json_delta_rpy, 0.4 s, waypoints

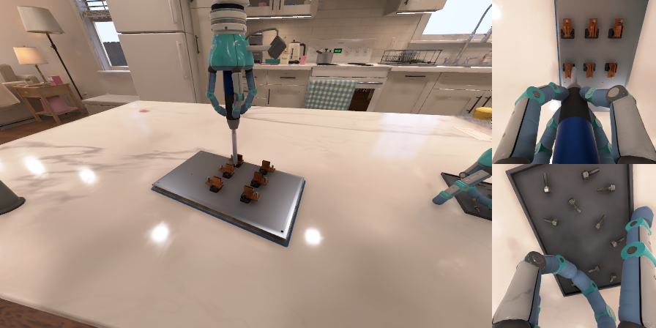R 442 -448 9, 0 0 -100, -100 -6 0, 0, tips 0 -5 110, 84 0 118, 0 6 110, -76 0 121. L 517 64 161, -2 -1 -100, -91 -41 2, 23, tips 0 19 122, 18 0 122, 0 -18 121, -19 0 121. Base. Camera 165 7 261, 83 7 -56, 8 -100 0

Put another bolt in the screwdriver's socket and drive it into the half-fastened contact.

{"right": {"position": {"x": 0.1, "y": 0.4, "z": -0.8}, "rotation": {"roll": 0.2, "pitch": 0.0, "yaw": 0.1}, "thumb": {"thumb_x": 0.0, "thumb_y": 3.4, "thumb_z": -2.4}, "index": {"index_x": -0.5, "index_y": 0.0, "index_z": 0.0}, "middle": {"middle_x": 0.0, "middle_y": -6.4, "middle_z": -4.7}, "ring": {"ring_x": 0.3, "ring_y": 0.0, "ring_z": 0.0}}, "left": {"position": {"x": 0.7, "y": -0.6, "z": 0.2}, "grip": 0.06, "thumb": {"thumb_x": 0.0, "thumb_y": -26.4, "thumb_z": -17.4}, "index": {"index_x": -37.0, "index_y": 2.0, "index_z": -32.0}, "middle": {"middle_x": -1.0, "middle_y": 37.0, "middle_z": -32.0}, "ring": {"ring_x": 38.0, "ring_y": 2.0, "ring_z": -34.0}}}
